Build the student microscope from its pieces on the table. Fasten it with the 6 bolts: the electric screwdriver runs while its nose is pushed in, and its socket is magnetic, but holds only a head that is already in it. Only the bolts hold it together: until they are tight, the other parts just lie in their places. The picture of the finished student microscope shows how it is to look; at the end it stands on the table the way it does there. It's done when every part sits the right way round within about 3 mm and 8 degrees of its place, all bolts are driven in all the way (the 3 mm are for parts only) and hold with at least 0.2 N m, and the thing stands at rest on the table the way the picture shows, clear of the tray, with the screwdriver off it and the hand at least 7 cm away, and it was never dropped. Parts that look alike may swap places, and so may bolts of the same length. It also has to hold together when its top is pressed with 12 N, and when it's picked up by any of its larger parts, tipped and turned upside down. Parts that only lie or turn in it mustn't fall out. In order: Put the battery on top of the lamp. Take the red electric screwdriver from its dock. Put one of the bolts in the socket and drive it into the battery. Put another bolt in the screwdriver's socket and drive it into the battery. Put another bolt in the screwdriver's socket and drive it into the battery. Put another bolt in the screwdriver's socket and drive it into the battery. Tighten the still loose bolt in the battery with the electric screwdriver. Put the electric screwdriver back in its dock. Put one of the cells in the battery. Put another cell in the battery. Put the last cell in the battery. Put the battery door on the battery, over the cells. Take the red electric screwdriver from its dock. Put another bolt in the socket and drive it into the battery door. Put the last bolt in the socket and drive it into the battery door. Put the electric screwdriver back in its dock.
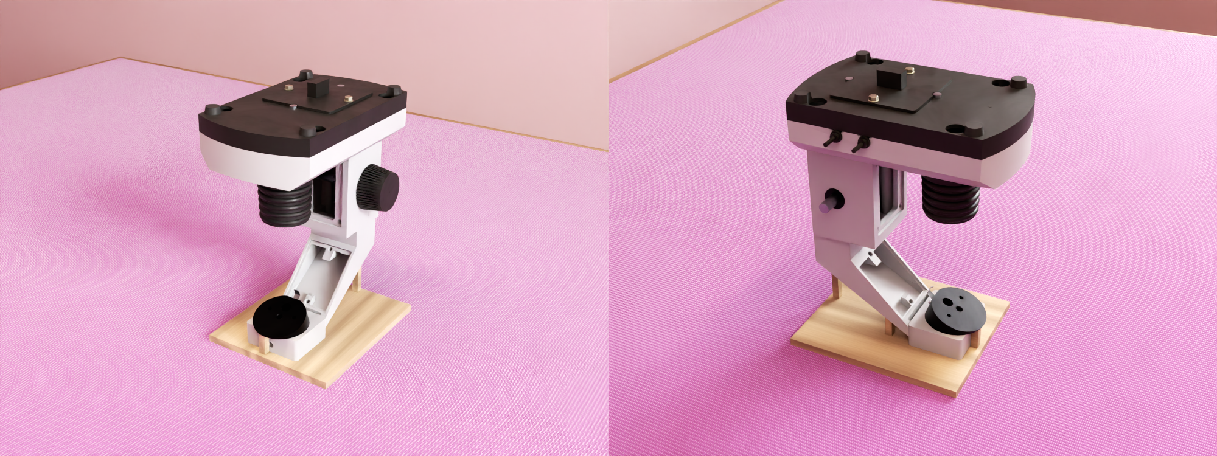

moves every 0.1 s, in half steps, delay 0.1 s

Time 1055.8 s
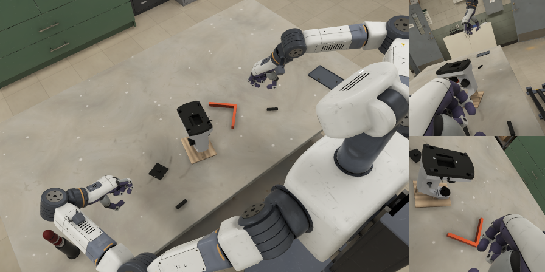C555 R549721461515598492410517540014t517526607i517567607m506543574r490540566l478539559e649669456 L428740360550587500437536432014t517473607i517432607m506457575r490460566l479461559e449711299

R586488527495536490500 L527546524516558506500e479462554
R575490524495538490500 L532550524516558506500e479456554
R551494519495536490500 L537556525516560506500e485464556
R526498510497526492500 L541558523517560508500e491478554
R507500504498514496500 L545562525519560509500
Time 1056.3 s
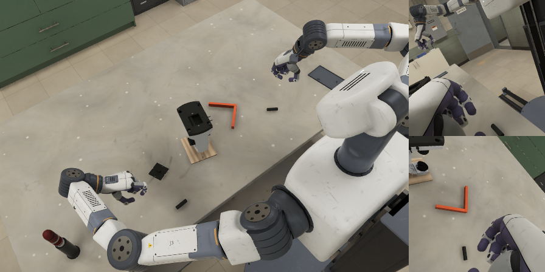C555 R567719465518597483427525563014t517526607i517567607m506543574r490540566l478539559e658669451 L435751366542590489411539474014t517473607i517432607m506457575r490460566l479461559e445703312

R501500501 L549562526520560510500e506508541
L555562525520560510500
L558558525521558513500e504506528
R500500500 L562560524522558514500
L563562522522556517500e504504517
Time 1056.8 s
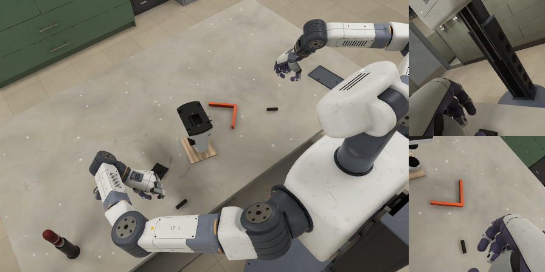C555 R567719466519596482430526566014t517526607i517567607m506543574r490540566l478539559e658669451 L447766371528595487408530526014t517473607i517432607m506457575r490460566l479461559e446706320

L562562518521556519500
L559560515521554522500
L553554513520552523500
L543546512517544523500
L530538508511530518500
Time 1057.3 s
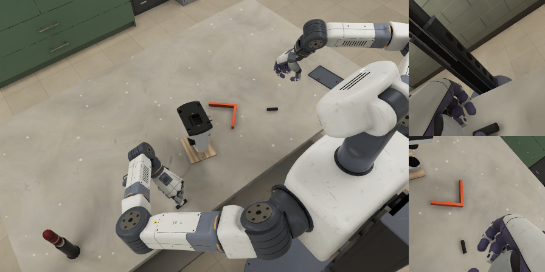C555 R567719466519597482429526566014t517526607i517567607m506543574r490540566l478539559e658668451 L460781376507600496427508568014t517473607i517432607m506457575r490460566l479461559e448709323

L520532505506516511500
L510520501
L503508500501502501500
L500500500
hold
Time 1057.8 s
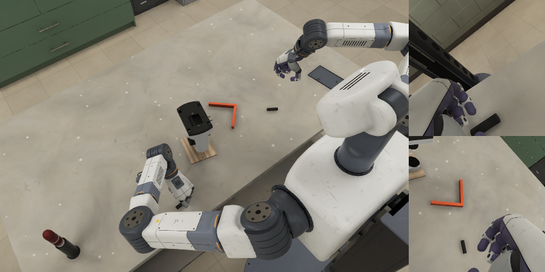C555 R567719466519597482429526566014t517526607i517567607m506543574r490540566l478539559e658668451 L463786377500600500435500576014t517473607i517432607m506457575r490460566l479461559e449710324

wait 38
L500506500
L501518501
L501526501
L501528501
L500522500
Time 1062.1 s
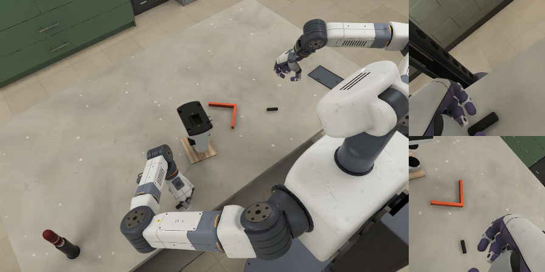C555 R567719466519597482429526566014t517526607i517567607m506543574r490540566l478539559e658668451 L463789377500600500435500576014t517473607i517432607m506457575r490460566l479461559e450712325

L500520500
L500514500
L501508499
hold
hold
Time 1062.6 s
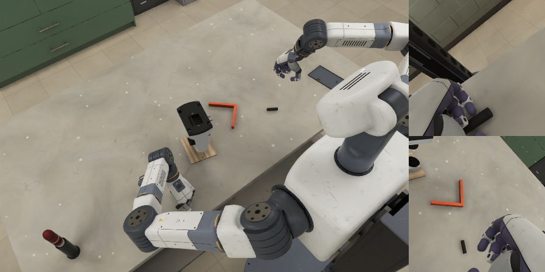C555 R567719466519597482429526566014t517526607i517567607m506543574r490540566l478539559e658668451 L464793377500600500435500576014t517473607i517432607m506457575r490460566l479461559e451713325

Lt500499500
Lt500495500i500504501
hold
Li500505500
Lt500500499i500501499m500500499
Lt500498498i500503498m500500497r500500497l500500498
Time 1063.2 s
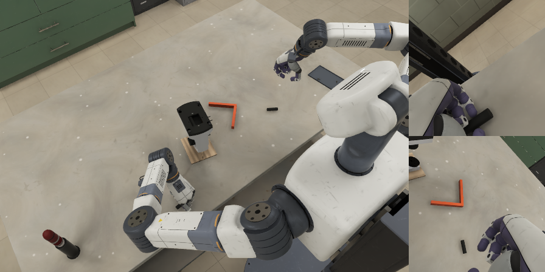C555 R567719466519597482429526566014t517526607i517567607m506543574r490540566l478539559e658668451 L464793377500600500435500576007t517469607i518437608m507457575r490460566l479461559e450713325

Ll501500497
Li500503499m500500497r500500497
Lt500498500i500502500m500500497r500500497l501499497
Li500502500m500500497r500500497
Li500502500m500500497l500500498
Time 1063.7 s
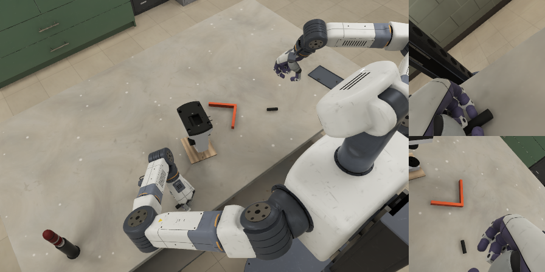C555 R567719466519597482429526566014t517526607i517567607m506543574r490540566l478539559e658668451 L464793377500600500435500576003t517467605i518439606m507457570r490460562l479460555e450713325

Lt500498500i500503500m500500497r500499498l500500498
Lm500500497r500499498l500499498
Lt501497499
Li501503499m500499498r500499498
L500500500t501497499
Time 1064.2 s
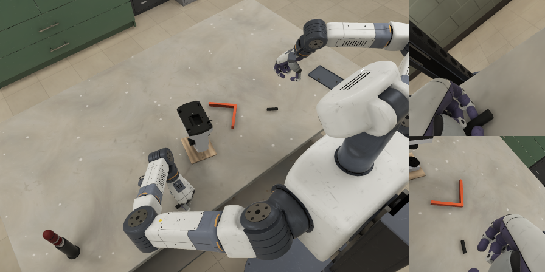C555 R567719466519597482429526566014t517526607i517567607m506543574r490540566l478539559e658668451 L464793377500600500435500576002t518466605i518440607m507457566r490459559l479459553e450713325

L500496500r500499499
L500490500
L500482500t500497499
L500478500e490484496
L500474500
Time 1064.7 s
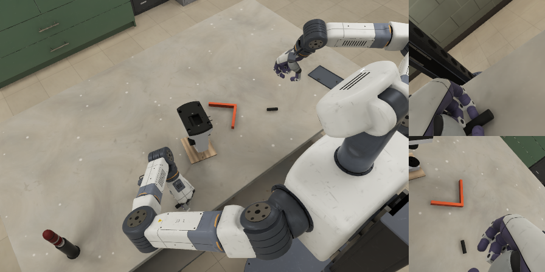C555 R567719466519597482429526566014t517526607i517567607m506543574r490540566l478539559e658669451 L464790377500600500435500576002t518466606i519441607m507456565r490458558l479459553e450712324

L500480500
hold
hold
hold
hold
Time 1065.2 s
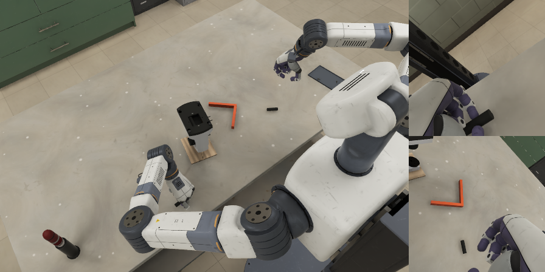C555 R567719466519597482429526566014t517526607i517567607m506543574r490540566l478539559e658669451 L464787377500600500435500576002t518466606i519441607m507456565r490458558l479459553e449710324

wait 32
Lt501496499
hold
hold
hold
hold
hold
hold
hold
hold
hold
hold
hold
hold
hold
hold
hold
hold
L500498500
L500486503500494500500
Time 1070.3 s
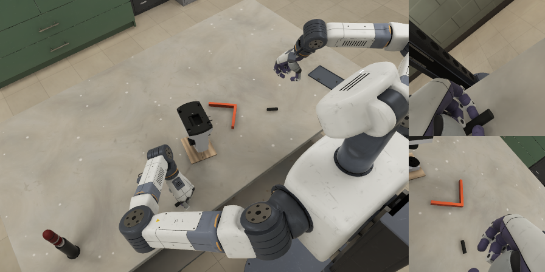C555 R567719466519597482429526566014t517526607i517567607m506543574r490540566l478539559e658669451 L464787377500600500435500576002t518465606i519440607m507456565r490458558l479459553e449710324

L502468507500488500500
L505444515500476500500
L510426525499468501500
L512412538500462503500
L512406546500460503500
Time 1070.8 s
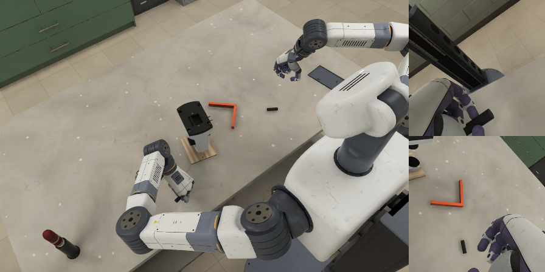C555 R567719466519597482429526566014t517526607i517567607m506543574r490540566l478539559e658669451 L465776380499600499423500564002t518465606i519440607m507456565r490458558l479459553e447706322

L515406552501462501500
L519406557501464501500e494466522
L522408563503466503500
L520410567503468503500
L524418572504468501500
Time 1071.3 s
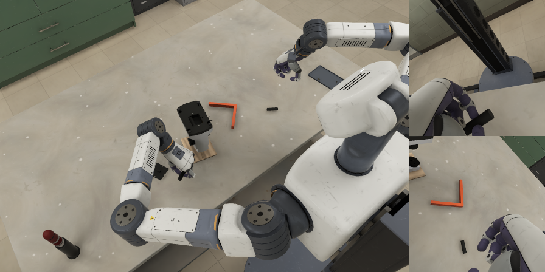C555 R567719466519597482429526566014t517526607i517567607m506543574r490540566l478539559e658668451 L469753393497600500407497537002t518465606i519440607m507456565r490458558l479459553e446699327

L524422578504468501500
L524428587504466501500
L525434592507464501500
L526444596507464501500e511474556
L528454598510462501500
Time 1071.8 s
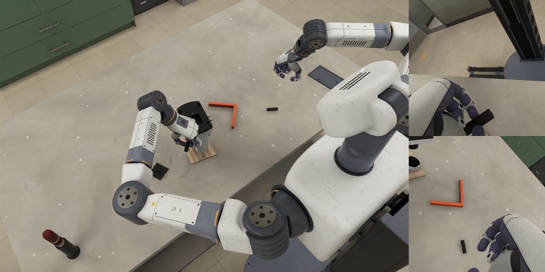C555 R567719466519597482429526566014t517526607i517567607m506543574r490540566l478539559e658669451 L475736413495600503401495510002t518465606i519440607m507456565r490458558l479459553e448694340

L527470602511458499500
L525486606513454498500
L522512598514452496500
L517534583517454496500
L510546555514464496500
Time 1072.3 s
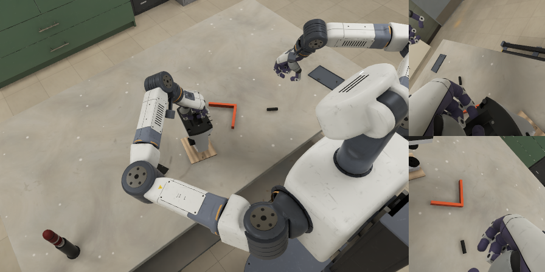C555 R567719466519597482429526566014t517526607i517567607m506543574r490540566l478539559e658670451 L481732438494599509404497474002t518465606i519440607m507456565r490458558l479459553e453694351

L506544529510480498500
L503530511
Le501500496
L500504500
hold
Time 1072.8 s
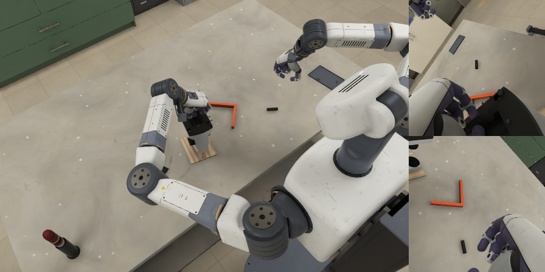C555 R567719466519597482429526566014t517526607i517567607m506543574r490540566l478539559e658668451 L482738444494599514408500462002t518465606i519440607m507456565r490458558l479459553e453697351

hold
hold
hold
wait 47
Lt500497498
hold
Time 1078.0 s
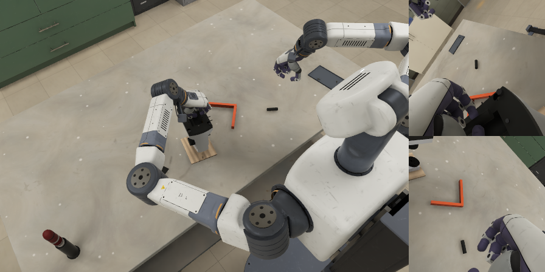C555 R567719466519597482429526566014t517526607i517567607m506543574r490540566l478539559e658669451 L482739444494599514408500462002t518465606i519441607m507456565r490458558l479459553e453697350

hold
hold
Lt500497499
hold
hold
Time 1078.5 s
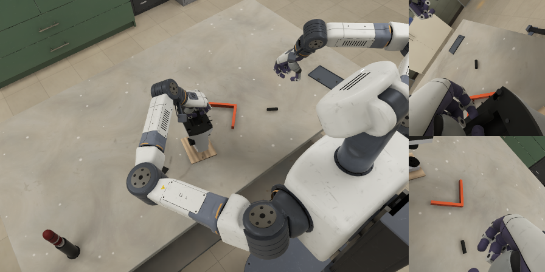C555 R567719466519597482429526566014t517526607i517567607m506543574r490540566l478539559e658669451 L482739444494599514408500462002t518465606i519441607m507456565r490458558l479459553e453697350

Li500504499
hold
hold
hold
hold
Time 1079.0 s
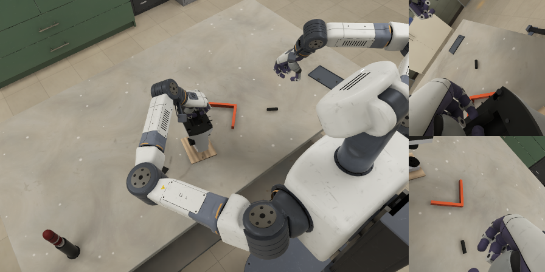C555 R567719466519597482429526566014t517526607i517567607m506543574r490540566l478539559e658669451 L482739444494599514408500462002t518465606i518441608m507456565r490458558l479459553e453697350

hold
hold
hold
hold
hold
hold
hold
hold
hold
hold
hold
Li501504498
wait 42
Lt501497499
hold
hold
